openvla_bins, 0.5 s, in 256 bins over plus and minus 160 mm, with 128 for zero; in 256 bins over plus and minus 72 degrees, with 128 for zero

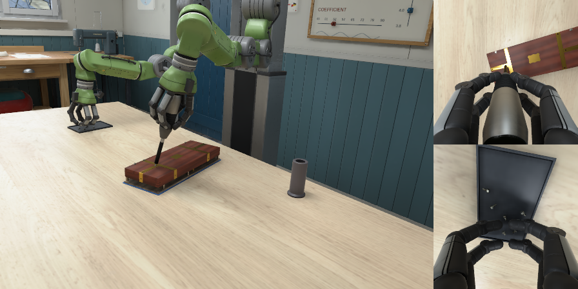R -535 -76 1420, -16 95 25, 85 27 -46, 8, tips 18 -12 130, 18 12 130, -18 12 130, -18 -12 130. L -128 -58 929, -30 87 39, 72 -6 69, 13, tips 19 14 145, 18 -15 145, -18 -12 144, -18 12 144. Base. Camera 423, 5 -95 -32

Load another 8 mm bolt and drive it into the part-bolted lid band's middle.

128 128 128 128 128 128 15 128 128 128 128 128 128 128 128 128 128 128 128 127 130 130 128 128 128 1 128 128 128 128 128 128 128 128 128 128 128 128 128 128 128
